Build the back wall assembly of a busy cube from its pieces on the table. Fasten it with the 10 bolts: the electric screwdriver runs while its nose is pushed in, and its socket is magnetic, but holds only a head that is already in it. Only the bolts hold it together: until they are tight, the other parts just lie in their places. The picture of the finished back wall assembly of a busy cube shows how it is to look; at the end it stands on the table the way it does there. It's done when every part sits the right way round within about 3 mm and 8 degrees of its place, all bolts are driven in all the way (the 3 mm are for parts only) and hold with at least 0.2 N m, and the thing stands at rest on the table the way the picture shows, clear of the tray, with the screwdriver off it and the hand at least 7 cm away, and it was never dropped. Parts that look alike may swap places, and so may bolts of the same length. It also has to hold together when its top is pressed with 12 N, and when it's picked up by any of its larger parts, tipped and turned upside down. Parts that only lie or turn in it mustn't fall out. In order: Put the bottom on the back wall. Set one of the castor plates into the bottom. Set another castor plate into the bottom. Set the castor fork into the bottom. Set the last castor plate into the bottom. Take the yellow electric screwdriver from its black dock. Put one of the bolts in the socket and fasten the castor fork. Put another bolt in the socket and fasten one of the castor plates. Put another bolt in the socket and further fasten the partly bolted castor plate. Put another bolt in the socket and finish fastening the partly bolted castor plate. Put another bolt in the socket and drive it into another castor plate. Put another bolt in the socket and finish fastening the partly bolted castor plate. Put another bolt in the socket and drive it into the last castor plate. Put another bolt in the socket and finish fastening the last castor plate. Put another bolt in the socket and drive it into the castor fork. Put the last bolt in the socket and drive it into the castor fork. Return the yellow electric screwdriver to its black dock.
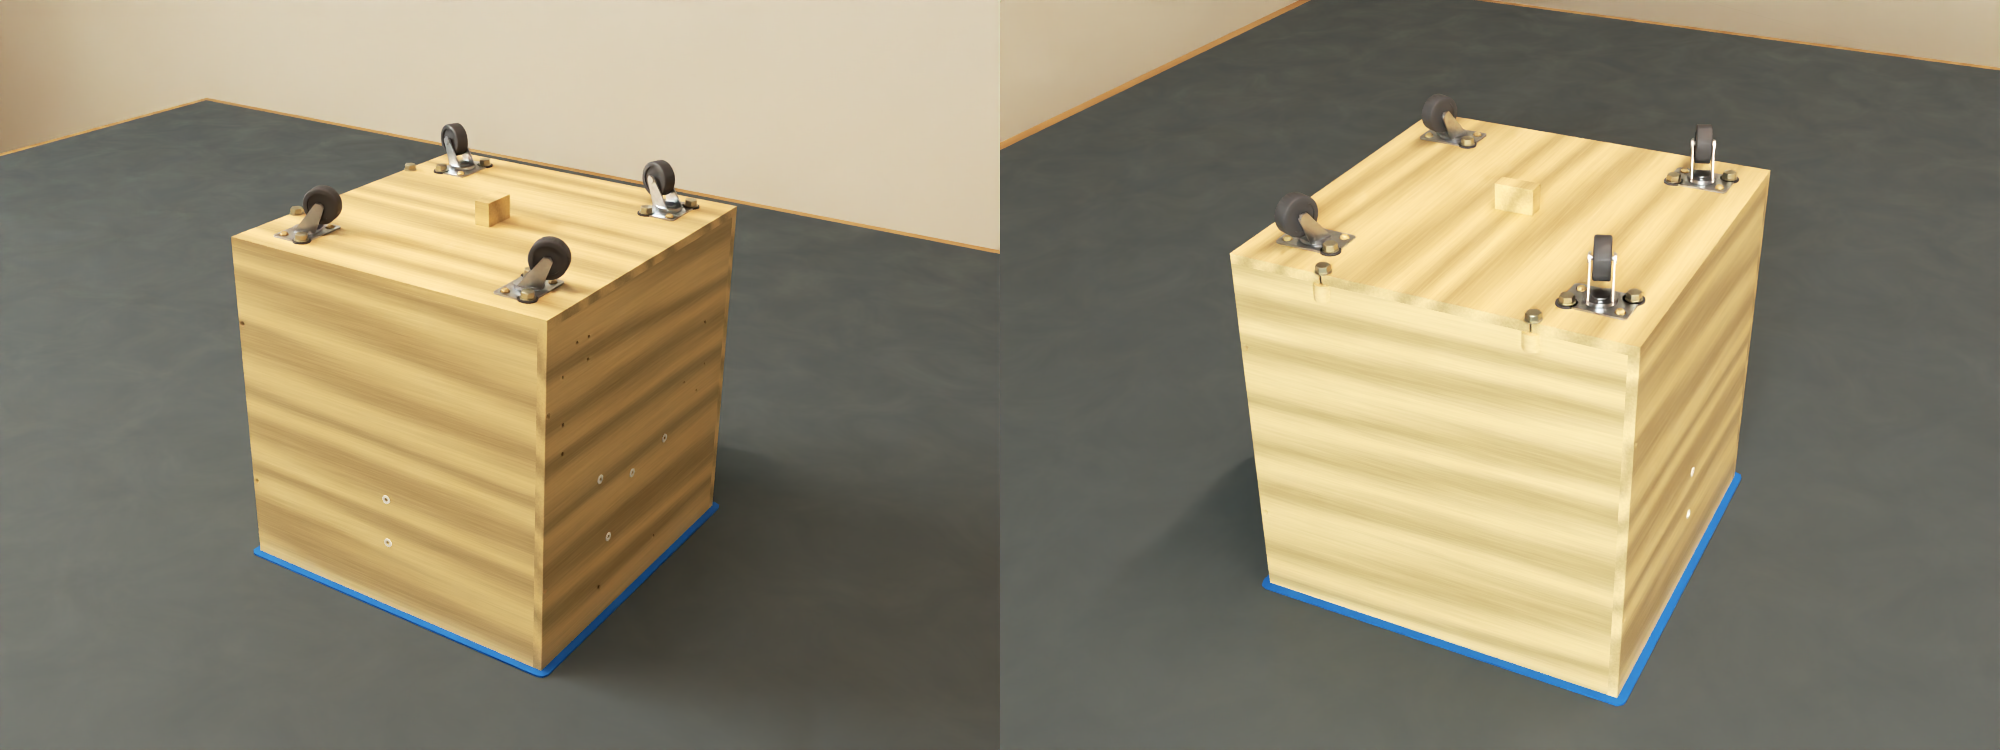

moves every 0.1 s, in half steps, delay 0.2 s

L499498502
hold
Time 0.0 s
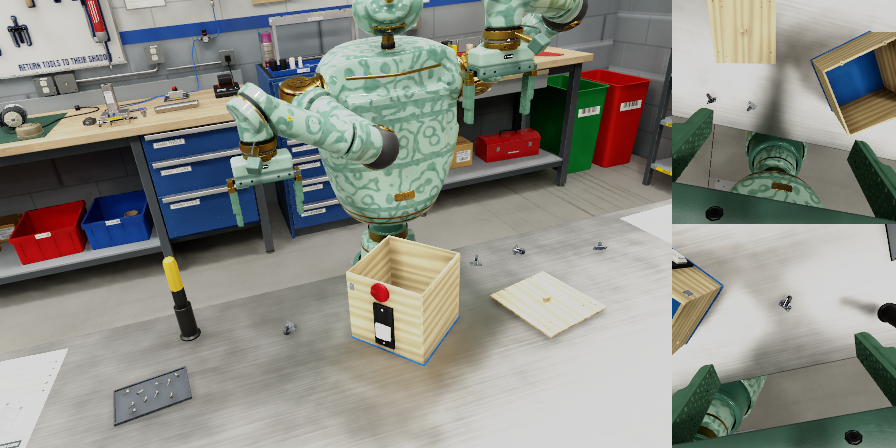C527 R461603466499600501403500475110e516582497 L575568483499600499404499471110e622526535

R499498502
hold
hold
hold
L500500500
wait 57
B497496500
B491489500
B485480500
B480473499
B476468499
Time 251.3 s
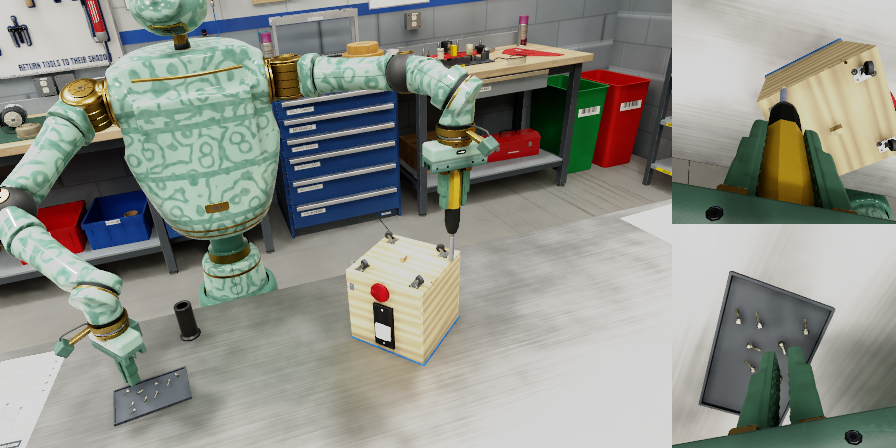C527 R383670429501600501418500557009e328589471 L551604465499600499404498472028e537552536

R508520509499496502500
R508522509
R506518508500498500500
R503516505
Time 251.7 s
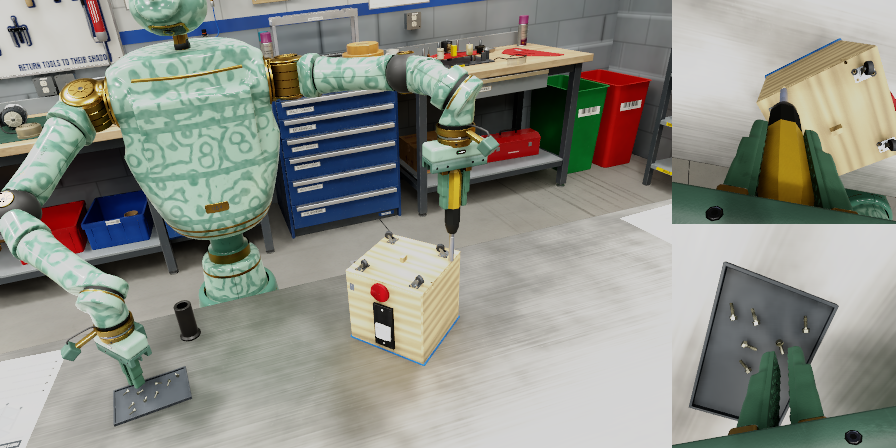C527 R384674430500600501417500556009e330590471 L551604465499600499404498472028e537552536

R501514503
R502512501
R502508501
hold
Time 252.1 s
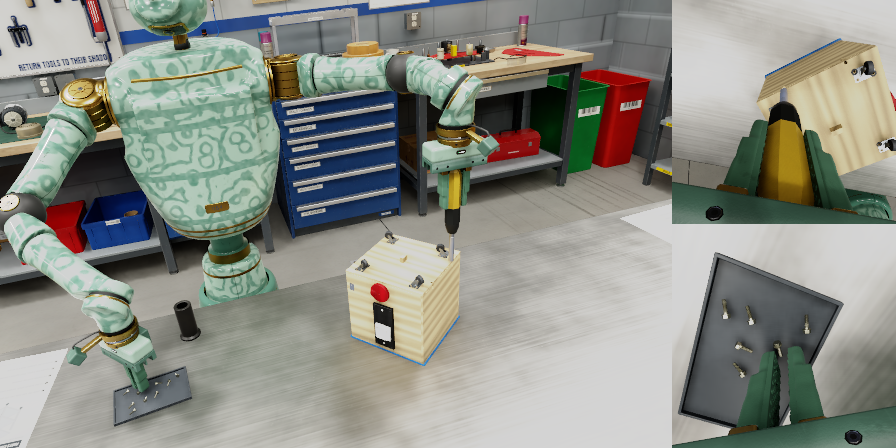C527 R385677431500600501417500555009e331592472 L551604465499600499404498472028e537552536

hold
R500500500500500500503
R500500500500500500503
R500500500500500500495
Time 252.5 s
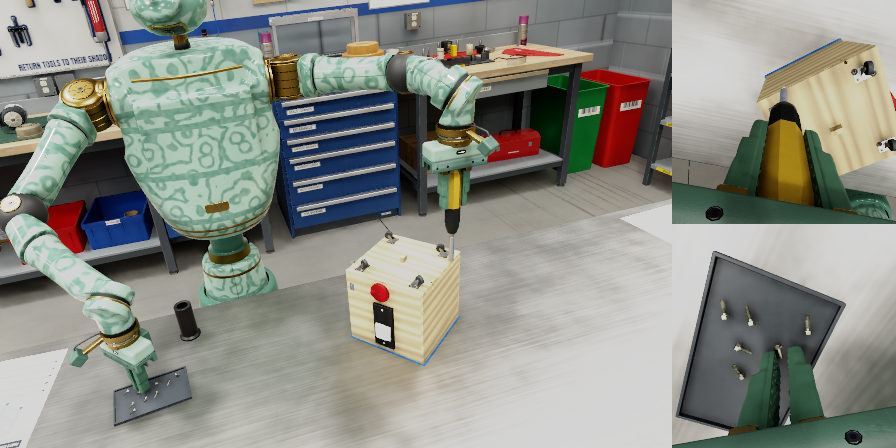C527 R385678431500600501417500555011e332593472 L551604465499600499404498472028e537552536

hold
hold
hold
R499500497
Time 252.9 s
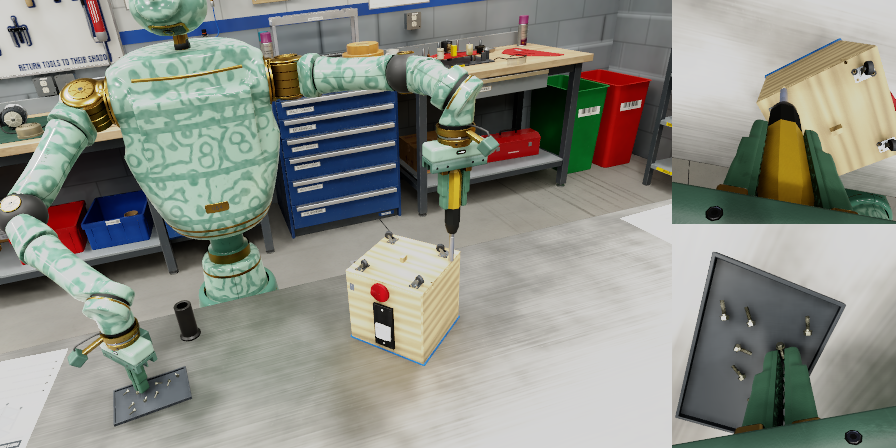C527 R385678431500600501417500555003e332593472 L551604465499600499404498472028e537552536

R499502496
R501504498
hold
hold
R500500500500500500495
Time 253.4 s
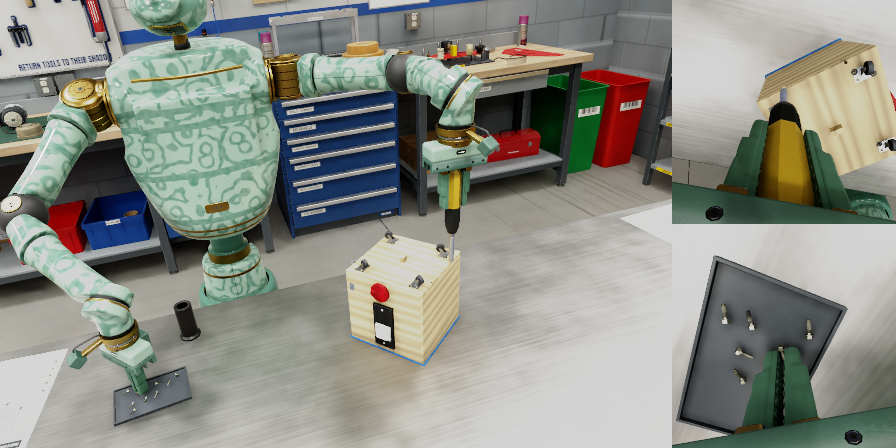C527 R385679431501600501417500555003e332593472 L551604465499600499404498472028e537552536

hold
hold
hold
hold
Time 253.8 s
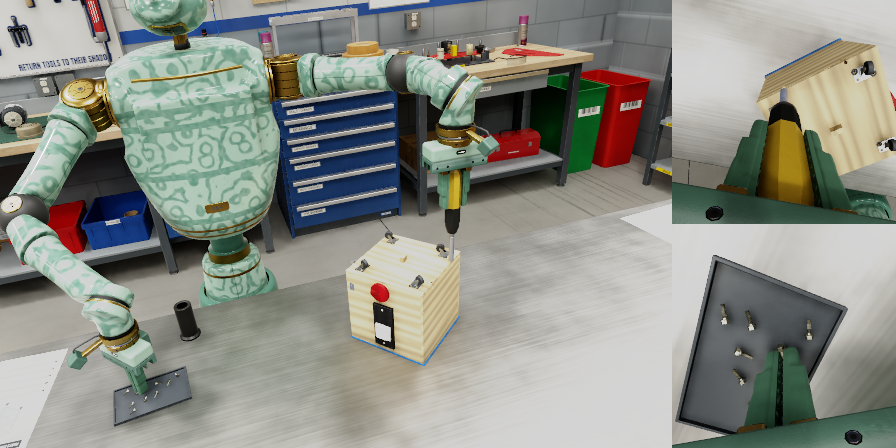C527 R385679431501600501417500555001e332593472 L551604465499600499404498472028e537552536

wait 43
R502496501500498500500
R504488501501496498500 L500506500
R515476505500490494500 L500500500
R534464511498478485500 L499492502
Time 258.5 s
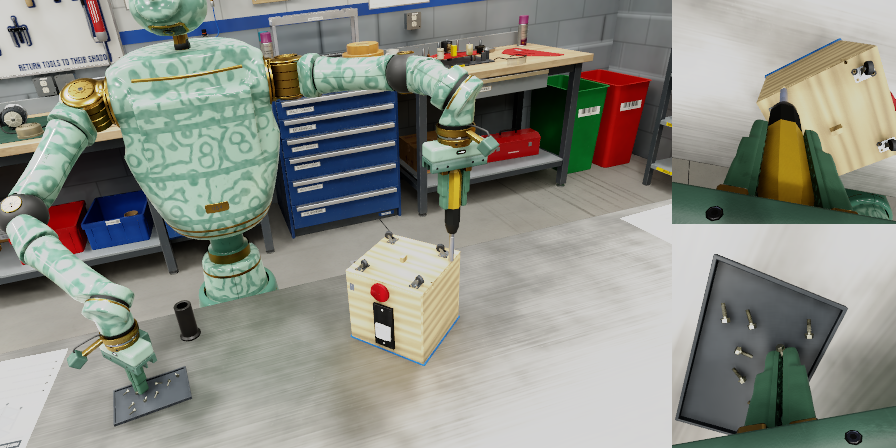C527 R385679431501600501416500555001e332593472 L551604465499600499404498472028e537552536

R555454517498462474500 L499484502
R574444525497446463500 L499470502
R585442530492440458500 L487456502
R594444535486438456500 L470454503
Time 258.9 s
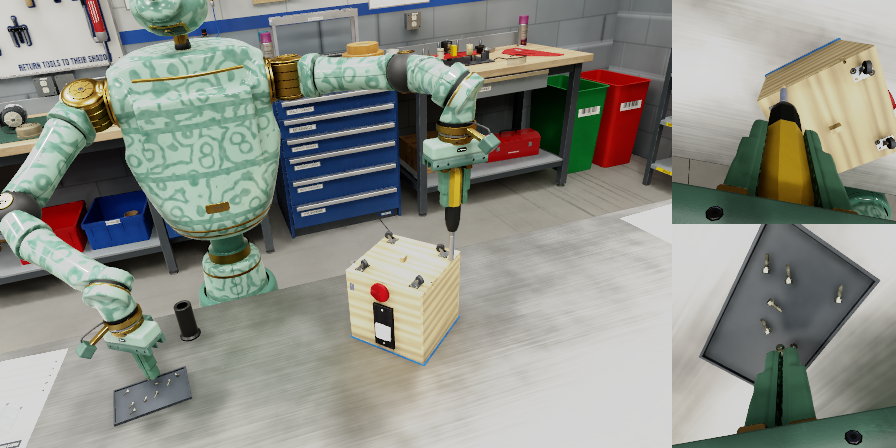C527 R395670434515599501407513535001e329592472 L551602464498600500404498472028e537552536

R598448534481440454500 L450462506
R600450535476440455500 L429470507
R600452537472444454500 L412474506
R599452539469446453500 L405476504
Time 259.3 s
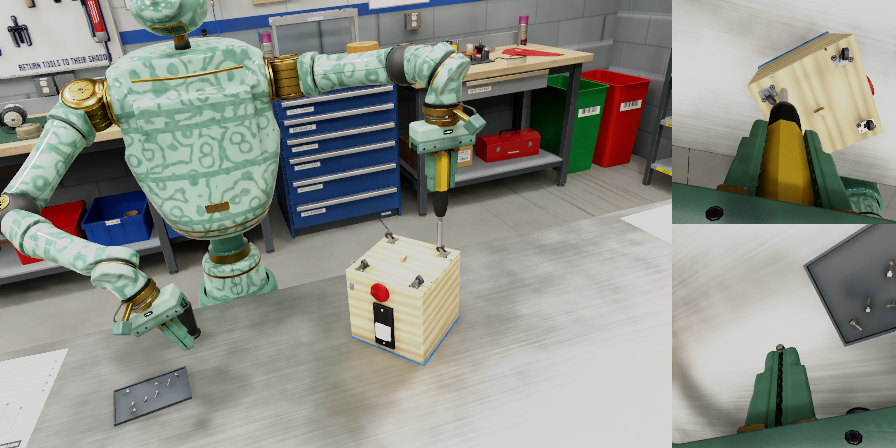C527 R415658441544590504411545488001e327593474 L543594465499600499404498471028e537548537

R598454541462450453500 L399480502
R600456541458454452500 L397482502
R601460539457458451500 L398486504
R601462539452460452500 L398490504
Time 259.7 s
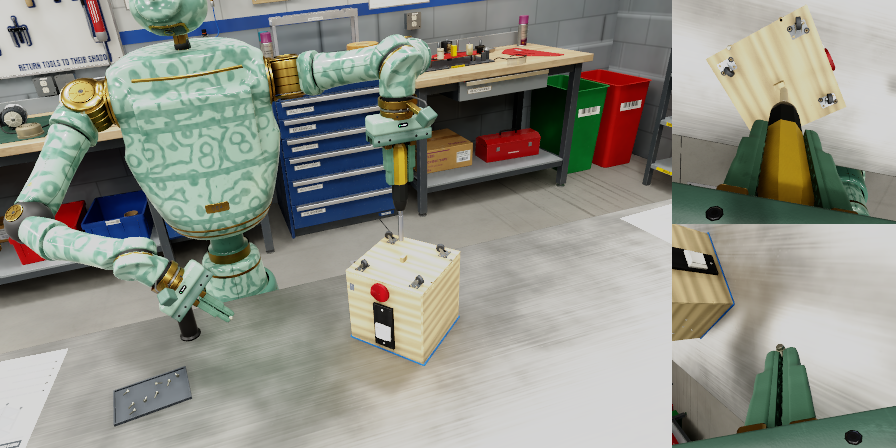C527 R437647450570571506444560444001e331599476 L523589466499600500404499472028e536544537

R600462537448466452500 L402492505
R598458534446472452500 L410492506
R597456532446476452500 L427494505
R594456533444480451500 L447496502
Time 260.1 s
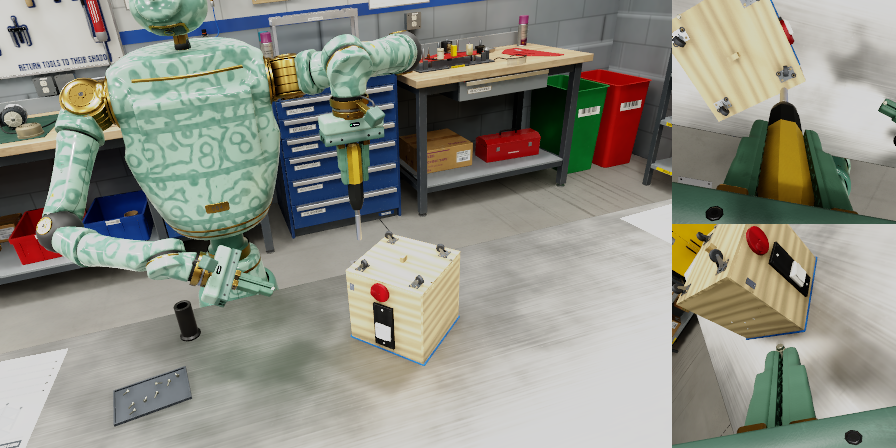C527 R456639458587549508480549415001e341609482 L504588467499600500404499472028e533541532

R592458535450486457500 L468498501
R586458535462494467500
R572462531474496477500
R550474522
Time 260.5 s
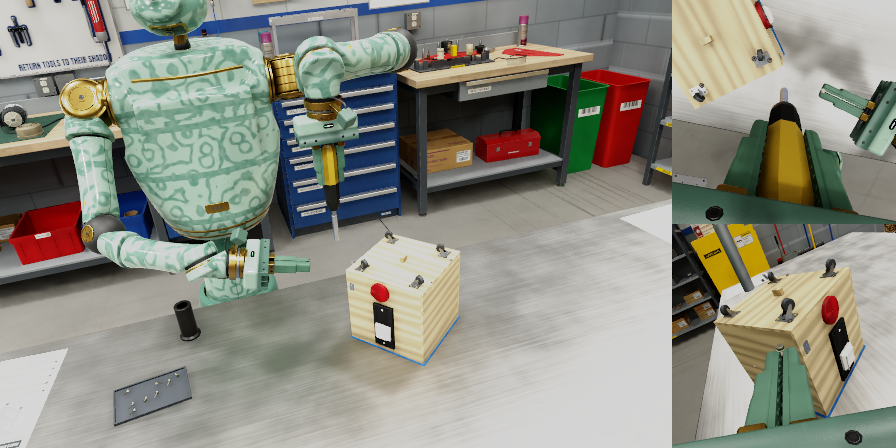C527 R478629466598517509507510401001e358618493 L492587468499600500404499471028e530539528

R529486513497500497500 L497496501
hold
hold
R499498502
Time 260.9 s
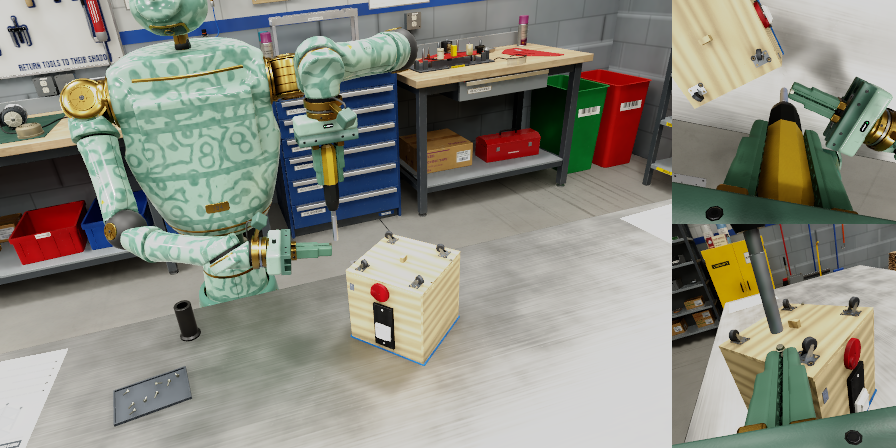C527 R487624470599511509509501400001e369618497 L492587468498600500404498471028e530539528

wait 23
L497498501
L492500500
L487502500
L487504500
